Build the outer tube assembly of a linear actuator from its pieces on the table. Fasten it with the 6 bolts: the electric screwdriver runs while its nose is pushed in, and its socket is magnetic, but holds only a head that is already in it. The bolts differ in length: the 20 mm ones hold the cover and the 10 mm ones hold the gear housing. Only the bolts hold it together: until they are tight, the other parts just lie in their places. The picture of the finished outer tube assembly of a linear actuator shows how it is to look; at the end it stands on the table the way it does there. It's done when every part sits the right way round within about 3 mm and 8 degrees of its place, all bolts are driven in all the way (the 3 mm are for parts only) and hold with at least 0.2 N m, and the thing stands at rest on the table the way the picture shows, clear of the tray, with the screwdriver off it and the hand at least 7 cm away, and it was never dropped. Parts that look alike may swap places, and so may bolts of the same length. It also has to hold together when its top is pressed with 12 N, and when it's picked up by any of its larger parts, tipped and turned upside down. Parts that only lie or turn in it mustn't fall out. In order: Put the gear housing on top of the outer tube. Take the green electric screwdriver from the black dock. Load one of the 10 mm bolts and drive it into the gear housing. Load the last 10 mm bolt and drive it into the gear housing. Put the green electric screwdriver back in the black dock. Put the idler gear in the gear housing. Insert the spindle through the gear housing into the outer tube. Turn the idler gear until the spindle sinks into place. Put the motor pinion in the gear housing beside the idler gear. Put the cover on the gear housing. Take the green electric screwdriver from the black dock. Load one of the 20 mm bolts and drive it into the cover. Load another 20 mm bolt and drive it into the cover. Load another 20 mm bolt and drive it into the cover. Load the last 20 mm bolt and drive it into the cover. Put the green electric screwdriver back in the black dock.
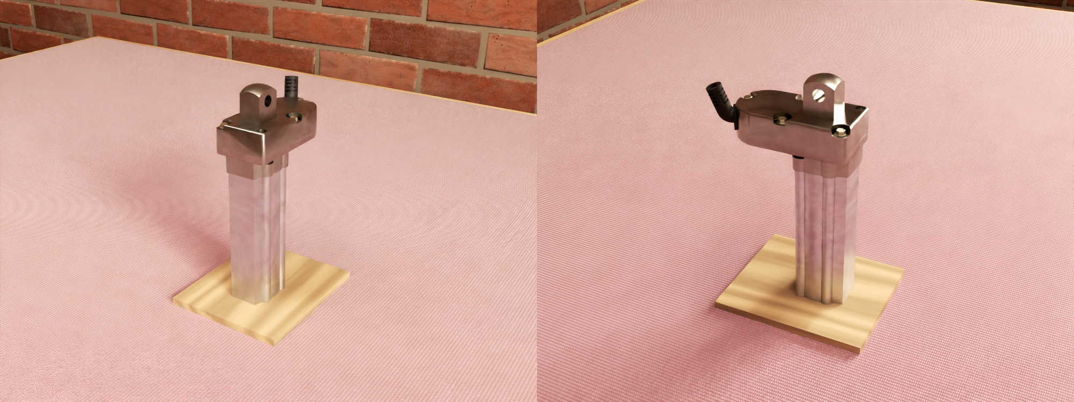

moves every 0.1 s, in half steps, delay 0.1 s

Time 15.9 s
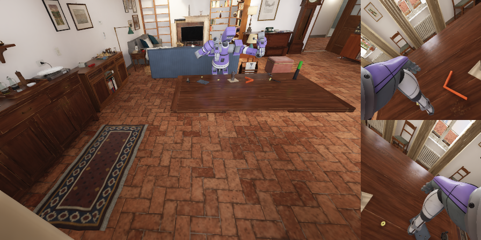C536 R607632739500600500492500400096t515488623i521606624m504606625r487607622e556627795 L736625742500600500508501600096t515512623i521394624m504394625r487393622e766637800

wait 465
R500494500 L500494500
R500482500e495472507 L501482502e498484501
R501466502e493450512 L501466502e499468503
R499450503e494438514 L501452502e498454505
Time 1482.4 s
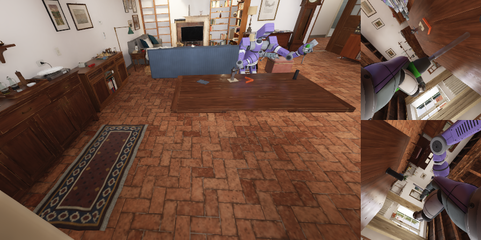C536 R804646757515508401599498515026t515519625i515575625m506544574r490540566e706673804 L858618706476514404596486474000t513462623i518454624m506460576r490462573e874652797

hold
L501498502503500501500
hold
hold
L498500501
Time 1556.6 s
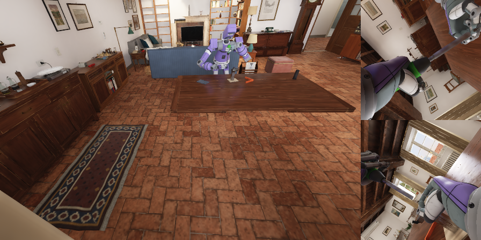C536 R646657755594480471468489406000t518541606i519553607m507545564r490543557e570676855 L639613742466510407593493465000t514461623i517453624m506460576r490462573e727651804

R500490500496496493500
R500490500496496493500
R500490500
R500492500
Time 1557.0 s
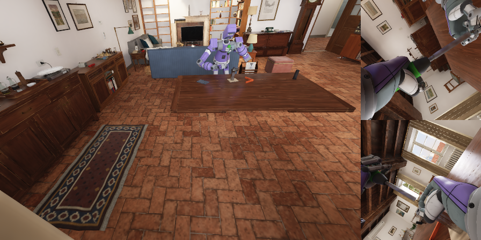C536 R647655756593475474470488405000t518541606i519553607m507545564r490543557e569673852 L639613742466510407593493465000t514461623i517453624m506460576r490462573e727651804

hold
R501498502
hold
Lt509473488
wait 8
R500498500
hold
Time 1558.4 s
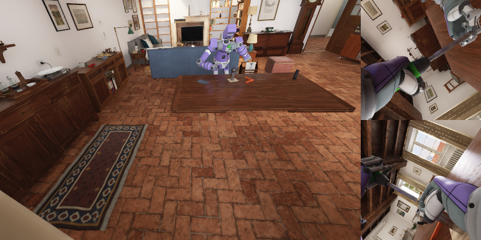C536 R647654756593475474471488405000t518541606i519553607m507545564r490543557e568673852 L639613742466510407593493465000t514461623i517453624m506460576r490462573e727651804

R500496500
hold
hold
hold
R502498499500494500500 Lt508473487
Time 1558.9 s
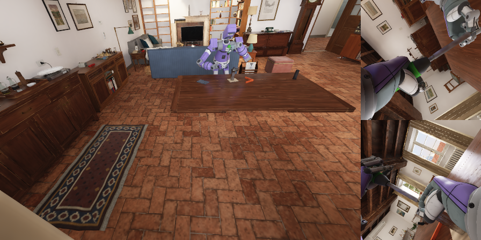C536 R647653756593475474471488405000t518541606i519553607m507545564r490543557e569673852 L639613742466510407593493465000t514461623i517453624m506460576r490462573e727651804

R502496499500484500500
R499496498500476500500
R496498497500472500500
Lt508473488
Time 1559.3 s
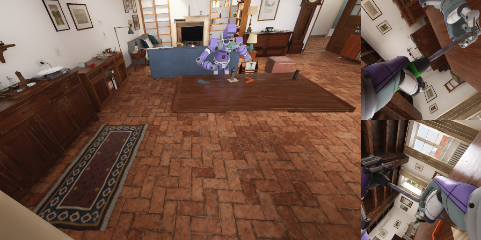C536 R647653756595474484480488403000t517541606i519553607m507545564r490543557e564663846 L639613742466510407593493465000t514461623i517453624m506460576r490462573e727651804

R500498500500508500500
R504500503500530500500t501504498e524574544
R504498504500538500500
R513492503500532500500
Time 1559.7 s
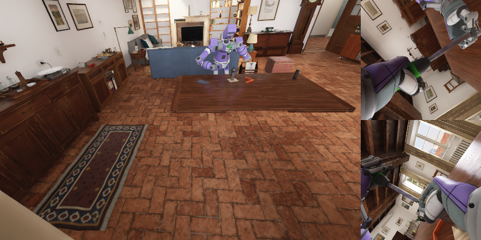C536 R647653755595474481478488403000t517541606i519553608m507545564r490543557e564665847 L639613742466510407593493465000t514461623i517453624m506460576r490462573e727651804

R508492503500526500500e663648573
R494500505500524500500e679620570
R485510505500522500500e639570552
Re554522520
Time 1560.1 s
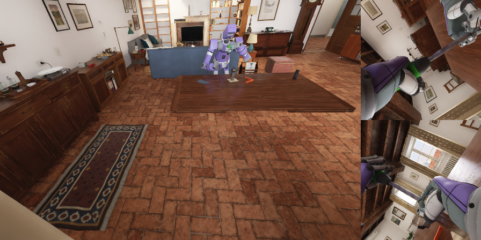C536 R648652756589475463459488410000t518541606i519553607m507545564r490543557e593693862 L639613742466511407593493465000t514461623i517453624m506460576r490462573e727650804

R500498500499494498500e454482489
R498500496500480500500e408460472
R495502494502476499500
R496500497500476500500e498494483
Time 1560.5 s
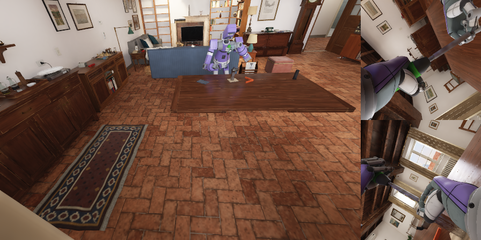C536 R647653756590475464460488409000t518541606i519553608m507545564r490543557e591692862 L639613742466510407593493465000t514461623i517453624m506460576r490462573e727651804

R501496502
R500496500500494500500
R500502500
R500506500500500500500
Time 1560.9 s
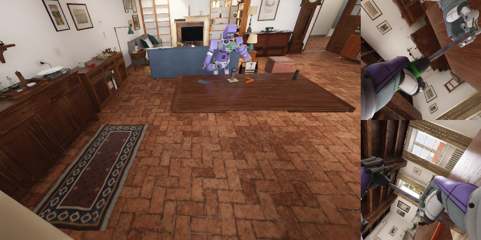C536 R647653756593474474471488405000t518541606i519553608m507545564r490543557e590691859 L639613742466510407593493465000t514461623i517453624m506460576r490462573e727651804

R500508500
R500510500
R500514500
R501516502
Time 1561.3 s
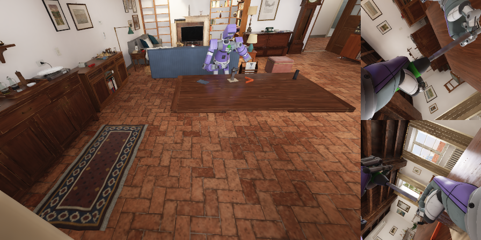C536 R647654756593474474471488405000t518541606i519553608m507545564r490543557e592692860 L639613742466510407593493465000t514461623i517453624m506460576r490462573e727651804

R501512502
hold
Li505523487
hold
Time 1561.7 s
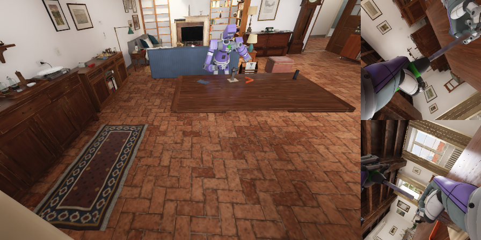C536 R647657756593474474471488405000t518541606i519553608m507545564r490543557e594693861 L639613742466510407593493465000t514461623i517453624m506460576r490462573e727651804

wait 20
Lt508472487
hold
hold
hold
hold
hold
hold
hold
hold
hold
Li505523488
hold
Lt508473487
Li505525487
hold
hold
hold
Li505524487
hold
hold
hold
hold
hold
hold
hold
hold
hold
Lt507474488
hold
hold
Lt508474488
hold
hold
hold
hold
hold
hold
Ri501496497
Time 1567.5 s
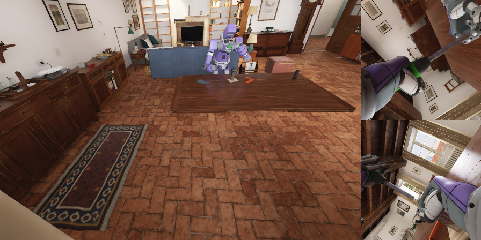C536 R647657756593474474471488405000t518541606i519553608m507545564r490543557e594693861 L639613742466510407593493465000t514461623i517453624m506460576r490462573e727651804

hold
Rt501503499
hold
hold
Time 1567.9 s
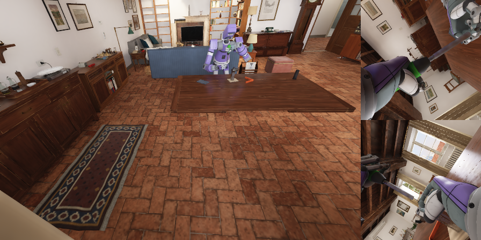C536 R647657756593474474471488405000t518541606i519553607m507545564r490543557e594693861 L639613742466510407593493465000t514461623i517453624m506460576r490462573e727651804

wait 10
Rt500504498
hold
Ri501496498
hold
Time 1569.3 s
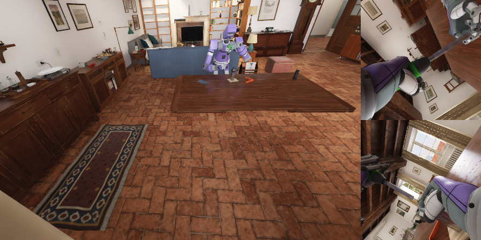C536 R647657756593474474471488405000t518541606i519553607m507545564r490543557e594693861 L639613742466510407593493465000t514461623i517453624m506460576r490462573e727651804

hold
hold
hold
hold
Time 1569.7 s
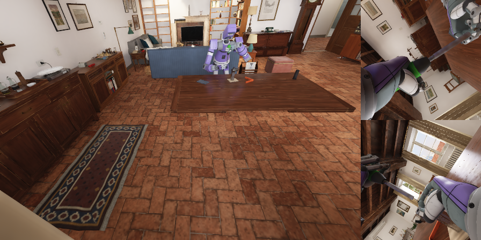C536 R647657756593474474471488405000t518541606i520553607m507545564r490543557e594693861 L639613742466510407593493465000t514461623i517453624m506460576r490462573e727651804

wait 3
L500498500i505525486
L500488500
L500474500
L501460502
L501446502
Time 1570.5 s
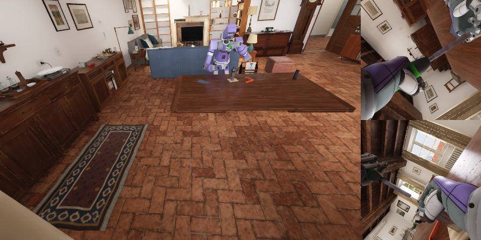C536 R647657756593474474471488405000t518541606i520553607m507545564r490543557e594693861 L639610742466510407593493465000t514461623i518453624m506460576r490462573e727649803

L499446503
L499456503
L500472500
hold
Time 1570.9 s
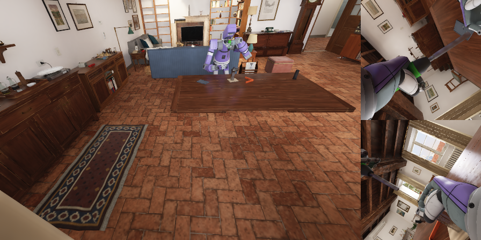C536 R647657756593474474471488405000t518541606i520553607m507545564r490543557e594693861 L639600742466510407593493465000t514461623i518453624m506460576r490462573e725642801

hold
hold
Lt509474488
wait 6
Ri500497498
hold
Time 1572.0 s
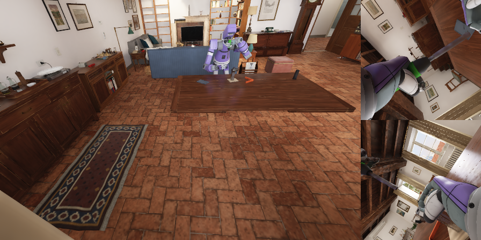C536 R647657756593474474471488405000t518541606i520553607m507545564r490543557e594693861 L639599742466510407593493465000t514461623i518453624m506460576r490462573e725641800

hold
hold
hold
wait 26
L500508500
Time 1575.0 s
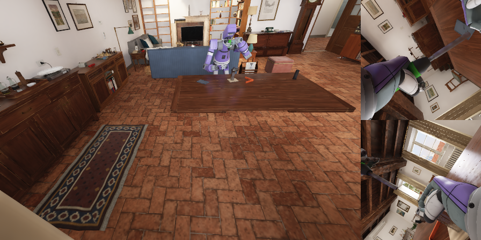C536 R647657756593474474471488405000t518541606i519553607m507545564r490543557e594693861 L639599742466510407593493465000t514461623i518453624m506460576r490462573e725641800

L500522500
L500538500
L500548500
L500548500
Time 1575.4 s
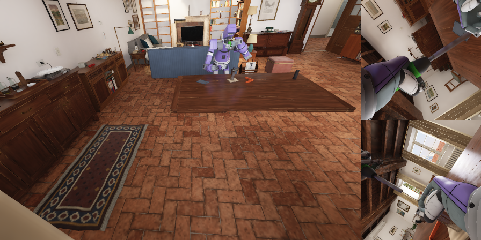C536 R647657756593474474471488405000t518541606i519553607m507545564r490543557e594693861 L639604742466510407593493465000t514461623i518453624m506460576r490462573e726644801

L500540500
Rt500504497 L499522503
L501508502
hold
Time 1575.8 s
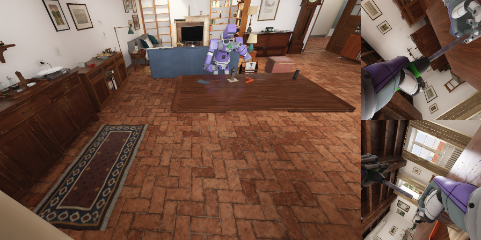C536 R647657756593474474471488405000t518541606i519553607m507545564r490543557e594693861 L639612742466510407593493465000t514461623i518453624m506460576r490462573e727650804

hold
L500498500
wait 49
L500500500
L500502500501498497500
R500496500497500499500
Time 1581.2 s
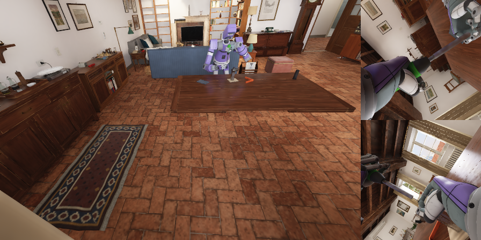C536 R647657756593474474471488405000t518541606i519553607m507545564r490543557e594693861 L639613742466510407593493465000t514461623i518453624m506460576r490462573e727650804

R500490500497502499500 L500500500502500499500
R500490500497502499500
hold
hold
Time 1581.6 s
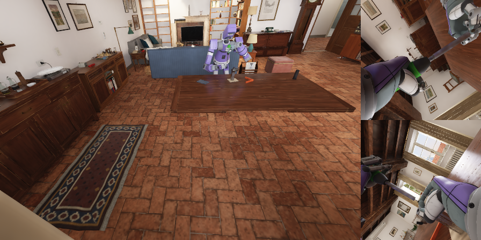C536 R647655756593473474470487406000t518541606i519553607m507545564r490543557e595693861 L639613742466510406594492466000t514461623i518453624m506460576r490462573e727650804

hold
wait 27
R502498499500502500500
R503494501501508497500
R503492501501510497500
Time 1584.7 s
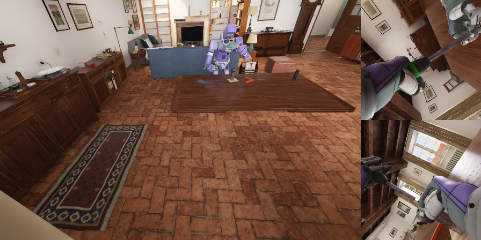C536 R647655755592473473469487406000t518541606i519553607m507545564r490543557e595693861 L639613742466510406594492466000t514461623i518453624m506460576r490462573e727650804

R501492502499506498500
R500494500
R500496500
hold
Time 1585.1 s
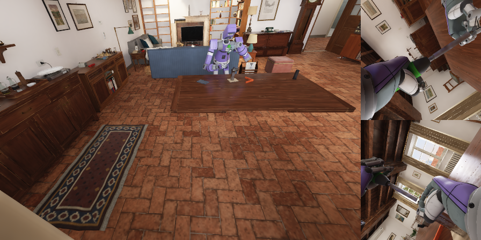C536 R647654756591472469465487407000t518541606i519553607m507545564r490543557e594693861 L639613742466510406594492466000t514461623i518453624m506460576r490462573e727650804

R498498501
hold
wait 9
R500498500
hold
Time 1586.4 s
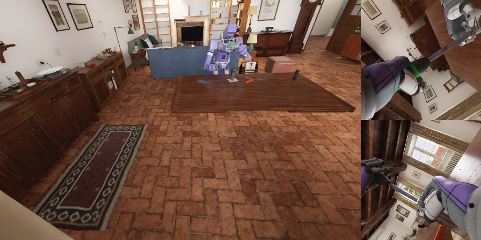C536 R647653756591472469465487407000t518541606i519553607m507545564r490543557e594693861 L639613742466510406594492466000t514461623i518453624m506460576r490462573e727650804

R500496500
hold
hold
R500498500500494500500
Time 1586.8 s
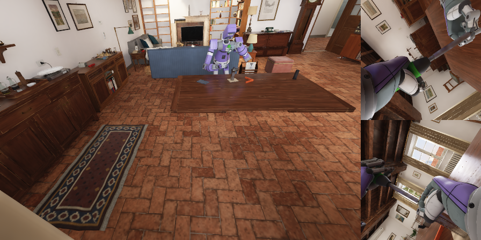C536 R647653755591472469465487407000t518541606i519553607m507545564r490543557e593693861 L639613742466510406594492466000t514461623i518453624m506460576r490462573e727650804

R500498500500482500500
R499498498500474500500
R501498497500472500500
R501498497500486500500
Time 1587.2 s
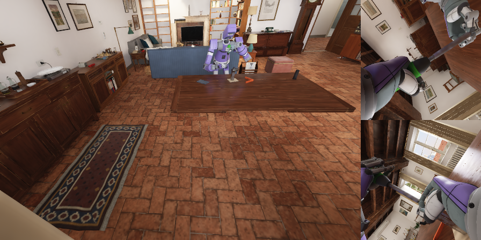C536 R647653756594472480475487404000t518541606i519553607m507545564r490543557e594692859 L639613742466511406594492466000t514461623i518453624m506460576r490462573e727650804

R500498500500512500500
R502500504501532502500 L499500503
R502498504501538502500e456492524
R507492505497534499500e406454495
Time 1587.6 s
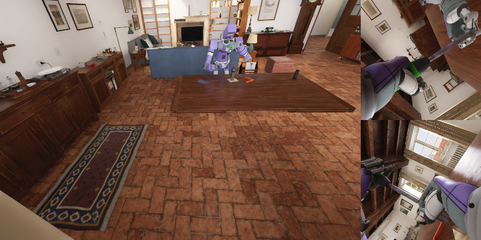C536 R647653755594472478474487404000t518541606i519553607m507545564r490543557e594692859 L639613742466511406594492466000t514461623i518453624m506460576r490462573e727650804

R503494505496532497500e388428473
R496502504499528498500
R496504500503508501500e475478490
R501500497501486502500e488488493
